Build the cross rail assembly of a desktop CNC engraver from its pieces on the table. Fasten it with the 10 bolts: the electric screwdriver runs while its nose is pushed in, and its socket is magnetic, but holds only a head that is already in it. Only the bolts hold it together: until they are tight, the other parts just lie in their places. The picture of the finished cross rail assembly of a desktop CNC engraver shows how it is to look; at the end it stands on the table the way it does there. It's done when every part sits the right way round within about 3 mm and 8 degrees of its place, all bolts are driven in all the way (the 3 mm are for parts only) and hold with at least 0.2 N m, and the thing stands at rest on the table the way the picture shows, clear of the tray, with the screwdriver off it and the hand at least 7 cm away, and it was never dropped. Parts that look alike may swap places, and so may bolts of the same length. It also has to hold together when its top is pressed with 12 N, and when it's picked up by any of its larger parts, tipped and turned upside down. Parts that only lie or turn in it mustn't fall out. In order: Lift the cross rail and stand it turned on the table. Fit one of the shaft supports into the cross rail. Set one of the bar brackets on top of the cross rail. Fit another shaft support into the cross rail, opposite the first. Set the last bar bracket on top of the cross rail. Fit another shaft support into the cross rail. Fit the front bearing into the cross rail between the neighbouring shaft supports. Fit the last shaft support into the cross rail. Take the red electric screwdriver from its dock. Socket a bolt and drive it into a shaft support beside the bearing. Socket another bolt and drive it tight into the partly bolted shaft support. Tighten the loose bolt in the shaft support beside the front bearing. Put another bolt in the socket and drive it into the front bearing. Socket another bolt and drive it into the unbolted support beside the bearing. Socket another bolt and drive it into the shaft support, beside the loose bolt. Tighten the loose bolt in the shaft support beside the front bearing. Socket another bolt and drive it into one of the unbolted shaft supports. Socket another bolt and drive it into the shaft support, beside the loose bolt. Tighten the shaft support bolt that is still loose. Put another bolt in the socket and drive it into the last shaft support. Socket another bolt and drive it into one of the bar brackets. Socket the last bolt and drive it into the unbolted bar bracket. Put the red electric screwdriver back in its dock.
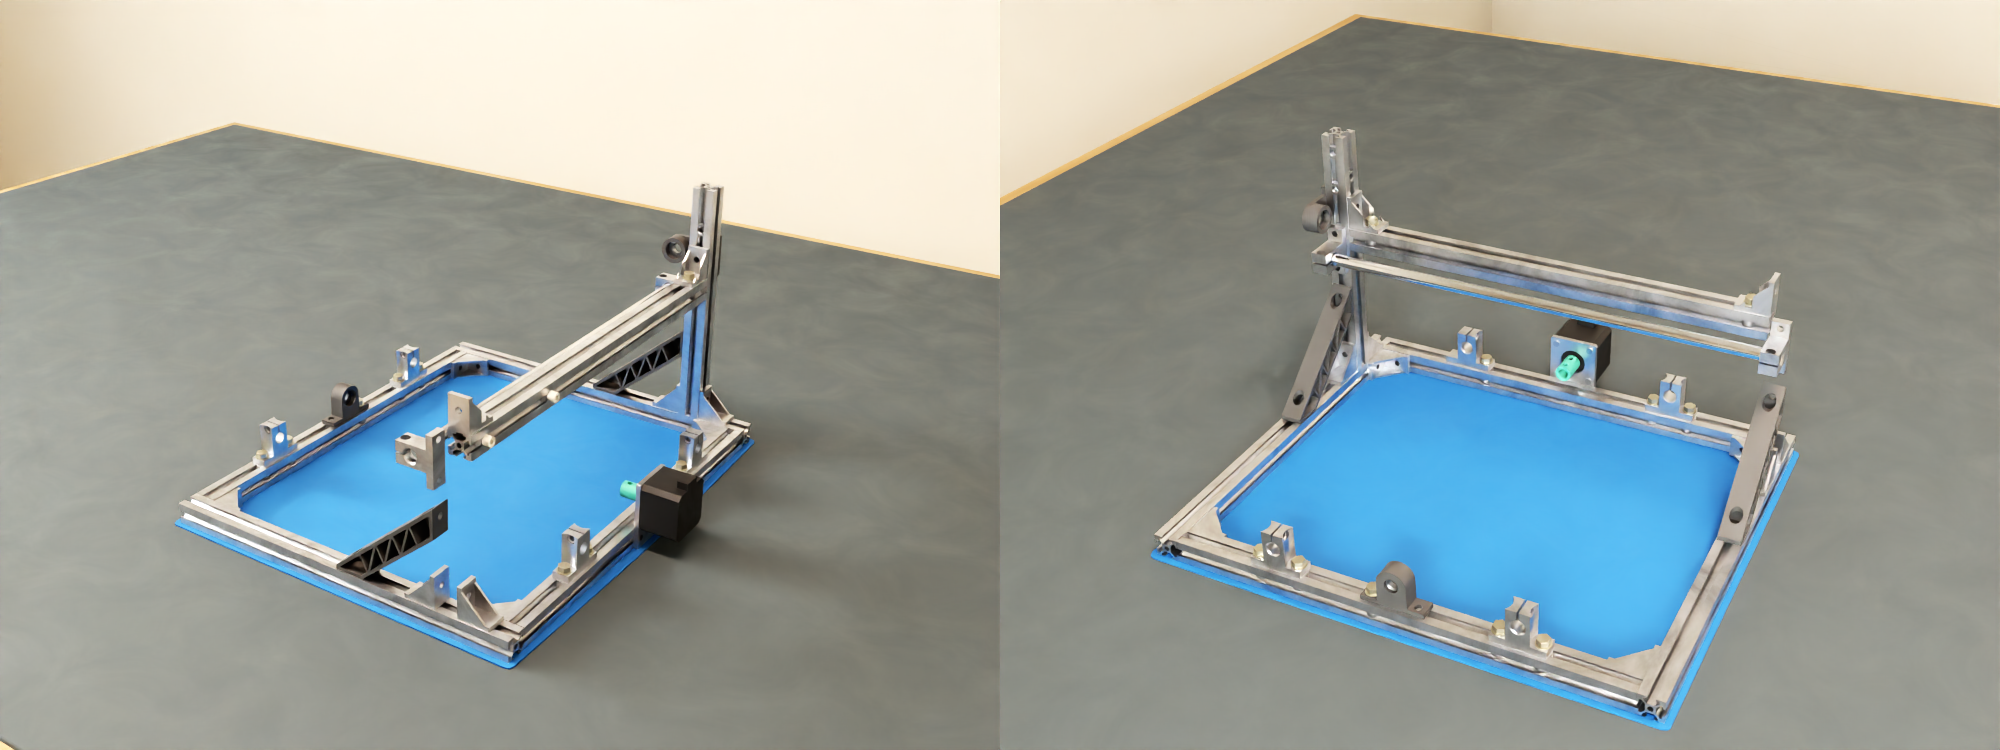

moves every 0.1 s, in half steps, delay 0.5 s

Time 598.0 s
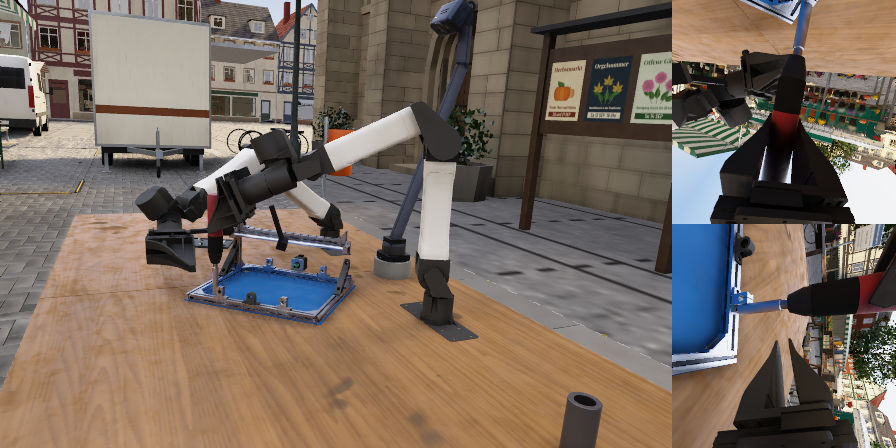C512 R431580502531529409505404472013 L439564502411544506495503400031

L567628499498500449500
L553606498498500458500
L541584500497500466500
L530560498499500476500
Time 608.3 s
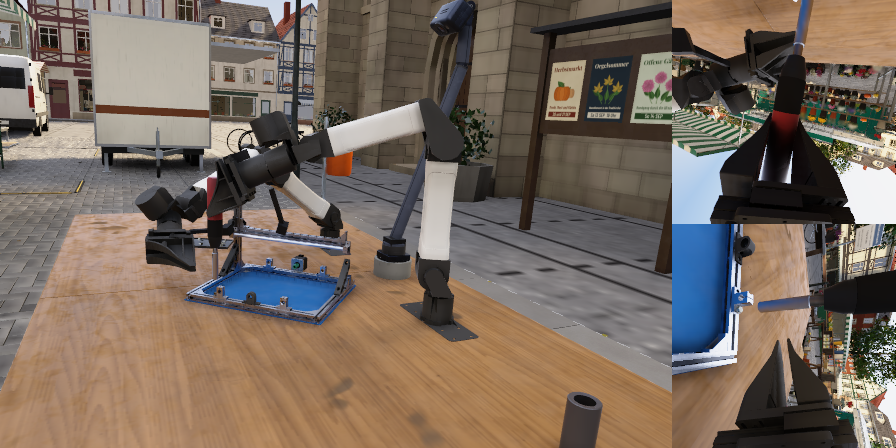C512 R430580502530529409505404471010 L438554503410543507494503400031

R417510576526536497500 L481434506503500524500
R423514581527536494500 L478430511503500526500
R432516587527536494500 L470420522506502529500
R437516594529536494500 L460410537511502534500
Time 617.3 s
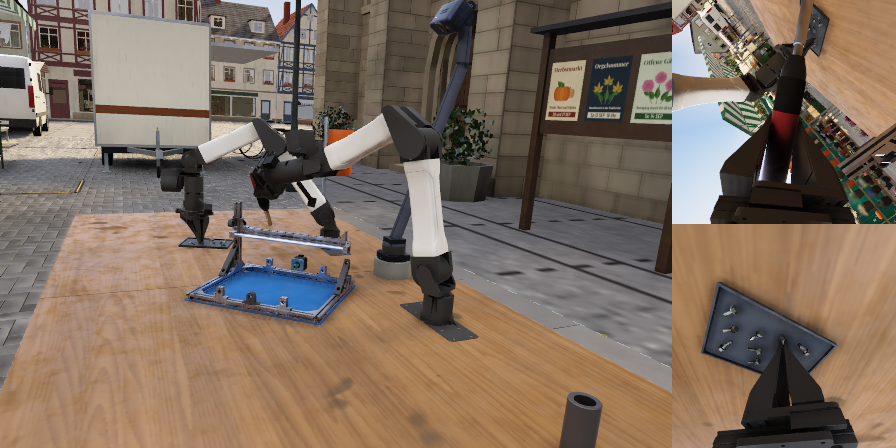C512 R401601620497600499419497441002 L450552582419524553474566430031

R553494510483514489500
R567500509476516484500
R575500507474520481500
R580498502469522480500
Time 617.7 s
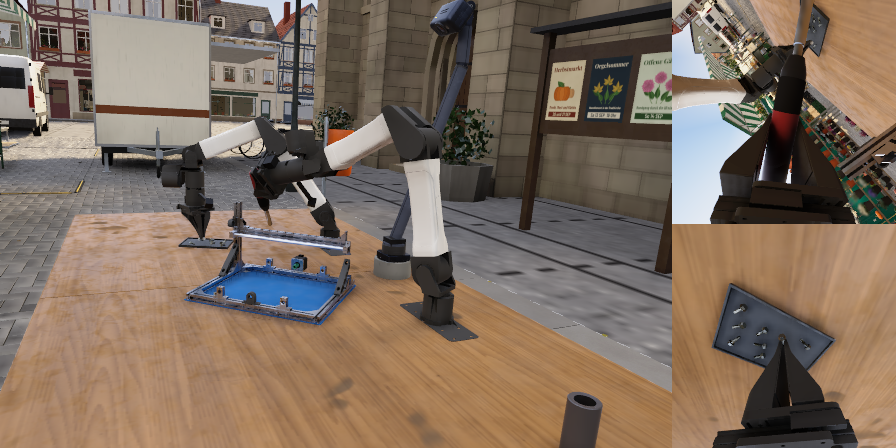C512 R403597621499600497418497443002 L450552582419524553474566430031

R581494498470524482500
R584492493468526482500
R582490490468528482500
R579490486468528484500
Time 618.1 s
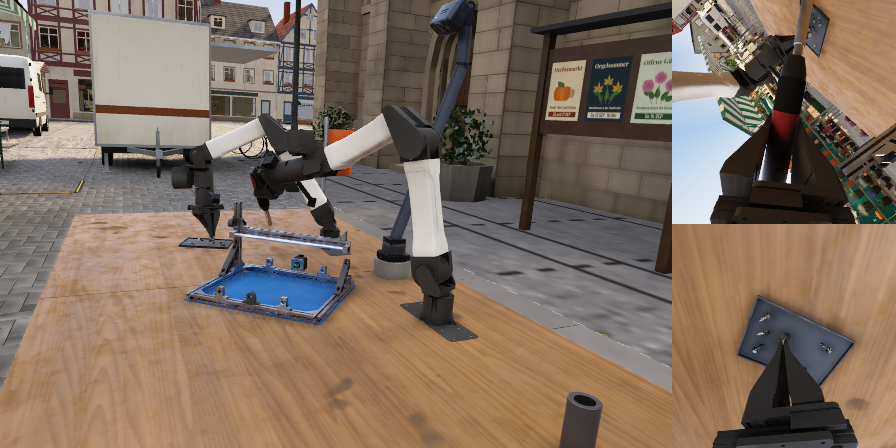C512 R413597623507599485413499450002 L450552582419524553474566430031

R576488483469528486500
R574486481469530486500
R567482480467530488500
R563480479467530488500
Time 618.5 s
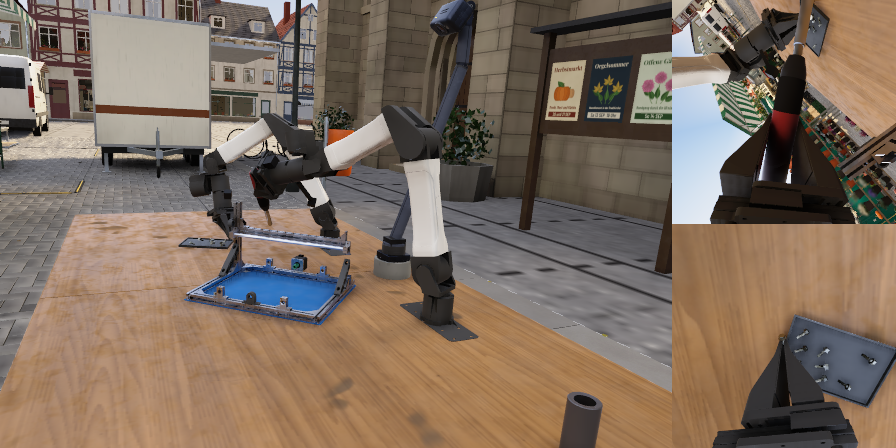C512 R428597622516593466407502462002 L450552582419524553474566430031

R558478476469532490500
R556478474469532490500
R552478475470532492500
R548478474472532491500
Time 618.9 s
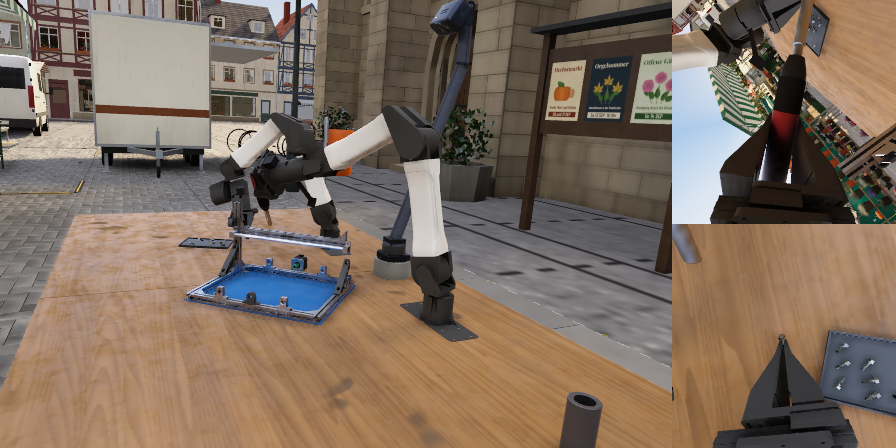C512 R441595619518583447403506477002 L450552582419524553474566430031

R542476473474530493500
R531474473478526494500
R519474474483520497500
R509476476489512498500
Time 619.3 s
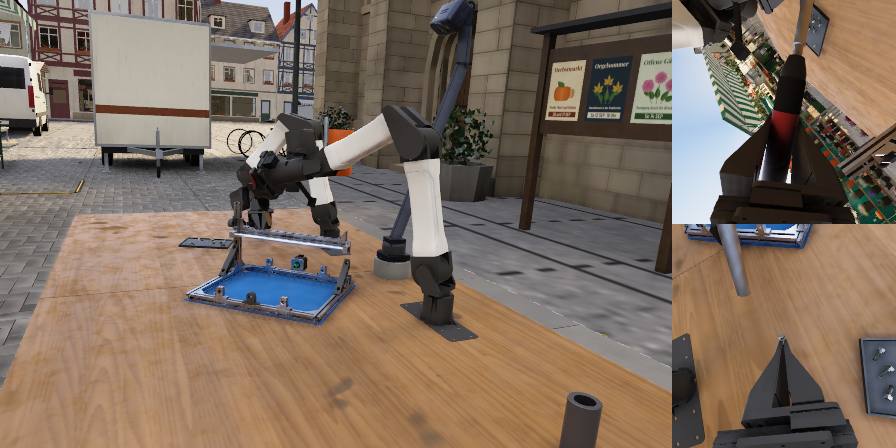C512 R451592615513570430401511493002 L450552582419524553474566430031

R504482479494506499500
R501488485
hold
hold
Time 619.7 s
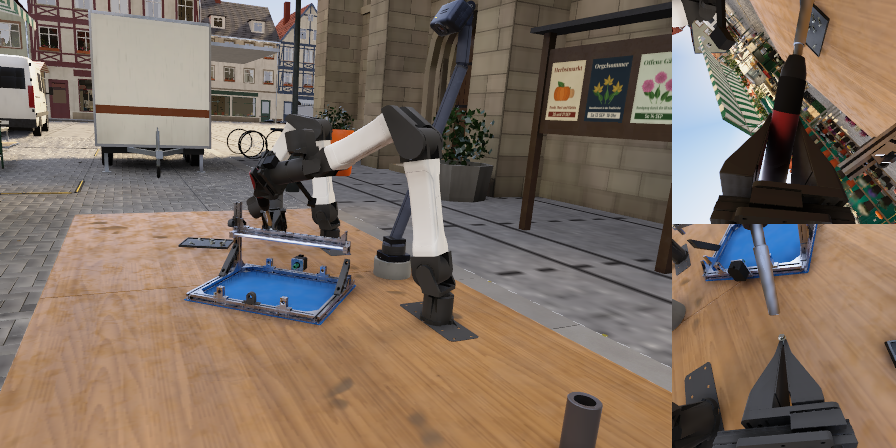C512 R458588611506560420401516505002 L450552582419524553474566430031

hold
R501496496
hold
hold
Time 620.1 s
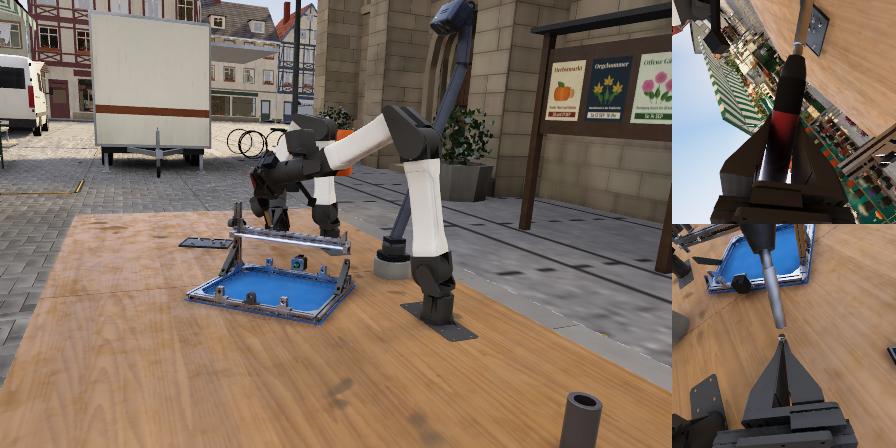C512 R458586609504558419402516507002 L450552582419524553474566430031

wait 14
R497494496498502502500 L492418510
R491492496499502504500
R491488494
R493488493
R493486493 L494420509
R492484491498500502500 L494424511516500519500
R494486491 L497428515516502517500
R498490490496502501500 L500428518518504517500
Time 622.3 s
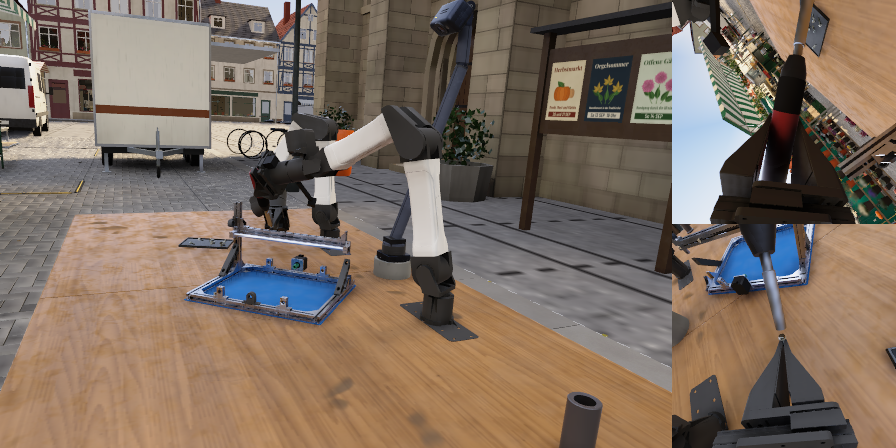C512 R458585608503558418401516507002 L450552582419524553474566430031

R500492490 L500426520520506516500
R502492489 L502424522
R502490487494502499500 L503424524520506516500
L505428525
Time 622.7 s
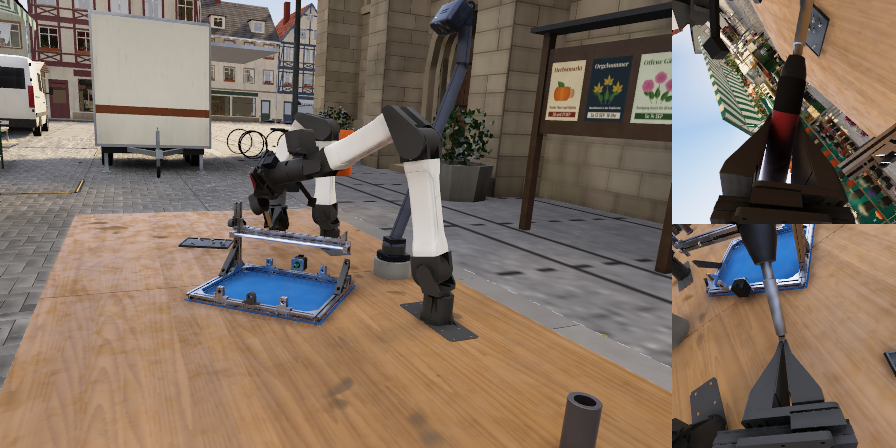C512 R457584607503558418401515507002 L450552582419524553474566430031

R502486489496500499500 L505432525519508514500
R502484491502500500500 L508440527517508513500
R500482492506500499500 L508442527
R498480492508498500500 L508442527
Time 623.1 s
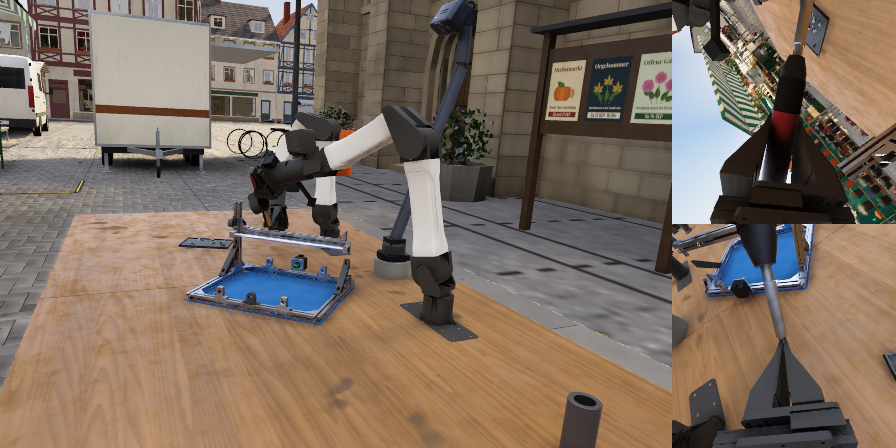C512 R457584607503558419401515507002 L450552582419524553474567430031

R498480490508498500500
R498480490510498500500
R498478490510498498500
R498478490510498498500
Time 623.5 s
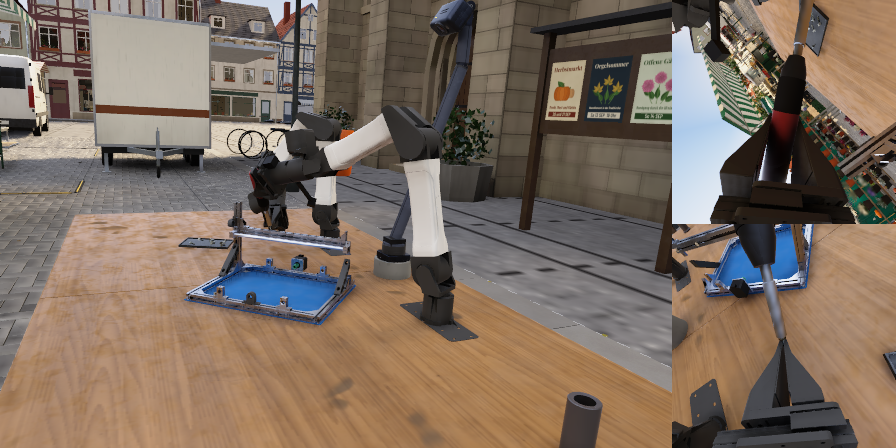C512 R457584607503561420402515508002 L450552582419525553474566430031

R498478492506500499500
hold
R498480490
hold
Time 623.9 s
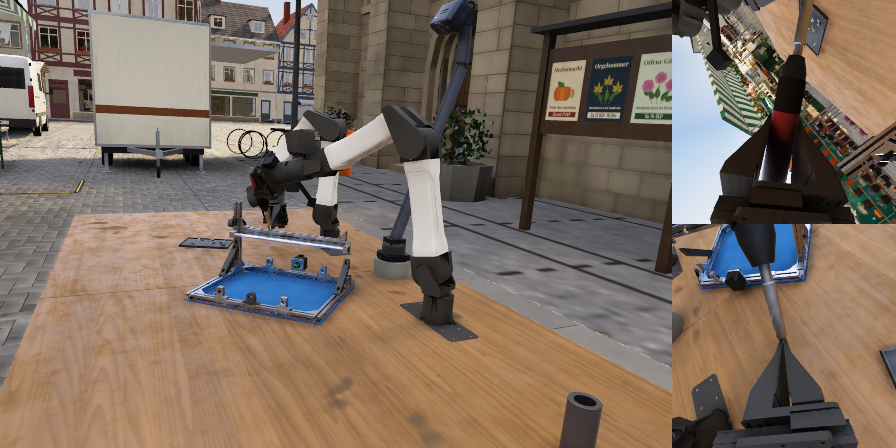C512 R457584607504568427401514508002 L450552582419525553474566430031

hold
hold
hold
hold
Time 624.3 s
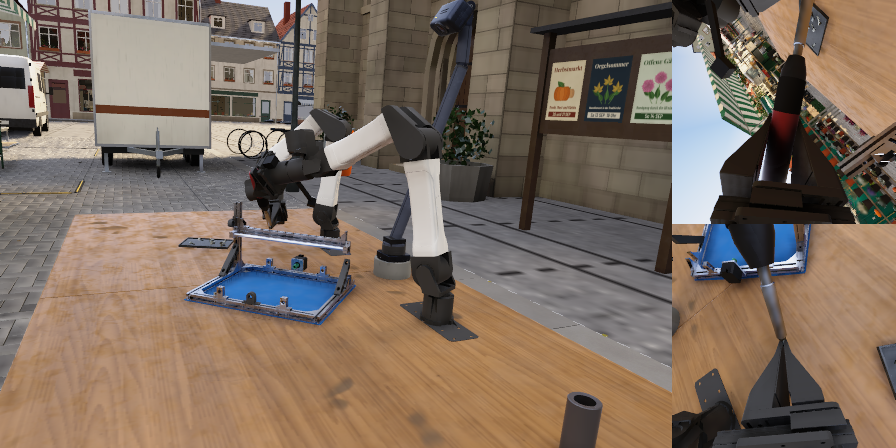C512 R457583607505573432401514508002 L450552582419525553474566430031

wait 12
R498478488490502502500 L511458526514510509500
R495474485486502501500 L515480525509510504500
R494466479480504502500 L526508529501514496500
R490452471472506502500 L544540536497520486500
R487442468466508503500 L559570541491524477500
R485432464462510504500 L572594543488528470500
R485432466462510504500 L573596540
R485438468466510503500 L565586538489526474500
R487450474472508504500 L552560534494520481500
R488464480480506504500 L537526529498516490500
R491478486486504503500 L523496522504512499500
R496488491492502502500 L509466514509508506500
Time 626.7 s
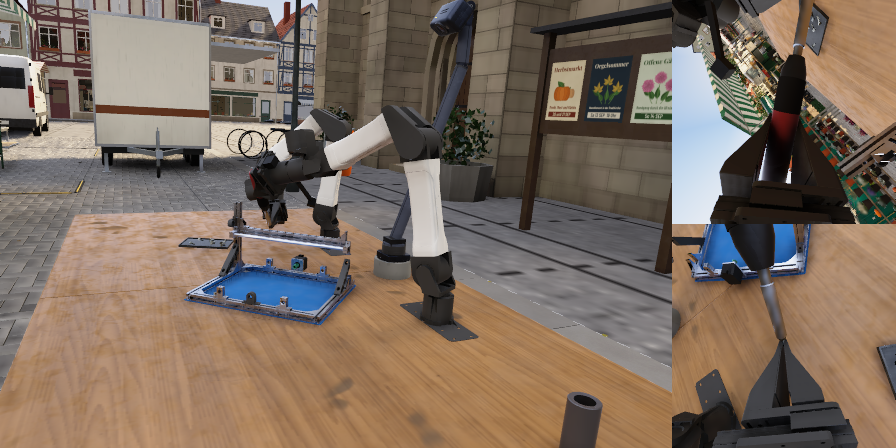C512 R457583606505572431401515508002 L451553583419525553474566429031

R496492493494502501500 L507454513512506510500
R496492493 L507454513
R496492493494502501500 L507454513
hold
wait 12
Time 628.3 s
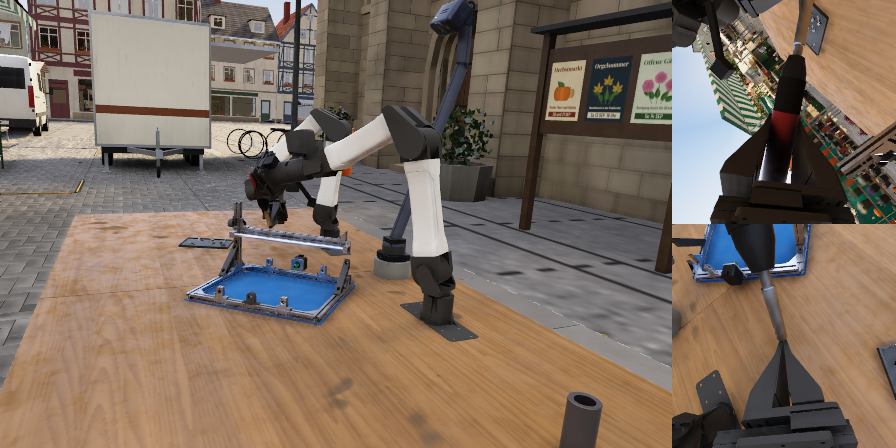C512 R457583606505572431401515508002 L450552582419525553475566430031

hold
hold
R496492493494502501514 L507452513513506512500
R499496494498502500511 L500438510515504515500
R500502498500500500500 L493422507518500519500
R500504500 L491416508518500521500
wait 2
L494416509
hold
